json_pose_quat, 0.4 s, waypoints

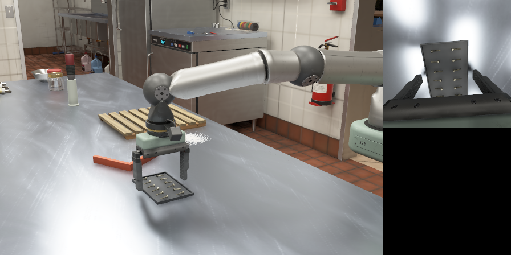R 767 -98 23, 0 0 -100, 100 2 0, 110. Base. Camera 1175 767 455, -47 -83 -30, -87 49 0
{"arm": {"position": [0.767, -0.098, 0.023], "rotation": [0.000, 0.702, 0.713, 0.000], "gripper": 0.110}, "base": [0.000, 0.000, 0.000]}

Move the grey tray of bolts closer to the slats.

{"arm": {"position": [0.767, -0.098, 0.012], "rotation": [0.001, 0.702, 0.712, 0.001]}}
